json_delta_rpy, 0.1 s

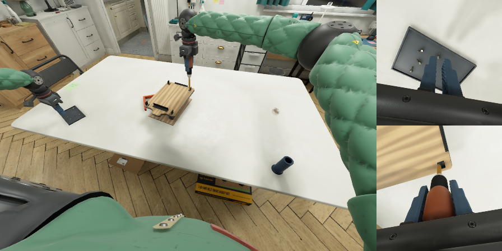R 852 198 235, -1 -2 -100, 97 -26 0, 34. L 511 871 51, 0 0 -100, 14 99 0, 11. Camera 137 27 604, 63 15 -76, 24 -97 0

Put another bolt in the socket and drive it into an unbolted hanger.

{"right": {"position": {"x": 0.1, "y": 0.5, "z": -1.5}, "grip": 0.00}}
